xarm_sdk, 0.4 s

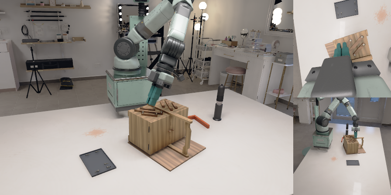R 418 -57 226, 10 -42 -90, -98 -22 0, 6. Camera 1160 -374 549, -87 35 -35, 37 93 2
arm.set_servo_cartesian([418.1, -56.7, 226.2, -179.7, -25.3, -77.4])
arm.set_gripper_position(56)

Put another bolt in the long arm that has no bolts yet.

arm.set_servo_cartesian([402.2, -6.5, 217.1, -180.0, -31.3, -76.9])
arm.set_gripper_position(2)
